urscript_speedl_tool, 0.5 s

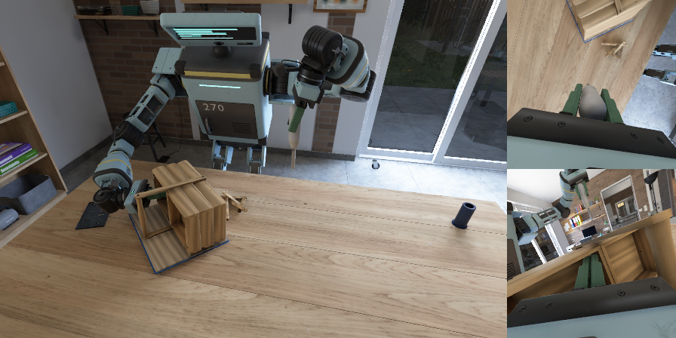R -293 557 722, 98 -18 -2, 0 13 -99, 2. L 106 304 695, -26 97 2, 4 0 100, 34. Base. Camera 1468, 0 54 84, 100 0 0

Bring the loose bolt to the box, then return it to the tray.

speedl(in_tool([-0.006, 0.007, -0.012, -0.01, 0.04, 0.02]), a=5) # right
rq_move(244) # right
speedl(in_tool([0.000, 0.000, 0.000, 0.00, 0.00, 0.00]), a=5) # left
rq_move(200) # left
set_base([0.000, 0.000, 0.000])
